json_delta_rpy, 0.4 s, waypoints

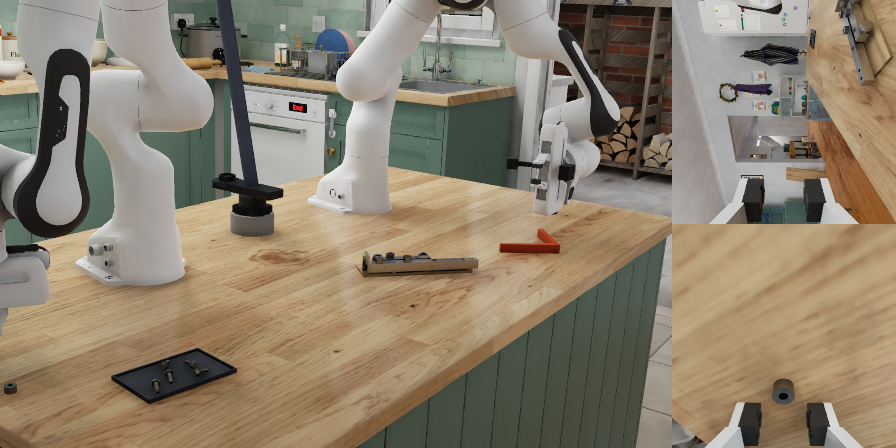R 148 -752 792, 0 0 -100, 48 87 0, 30. L 540 318 933, 0 -100 0, 0 0 -100, 26. Camera 1260 -1361 1295, -58 77 -27, 79 61 3

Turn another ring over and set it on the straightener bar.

{"right": {"position": {"x": 0.4, "y": 0.6, "z": -14.4}, "rotation": {"roll": 0.0, "pitch": -0.1, "yaw": 0.0}}}
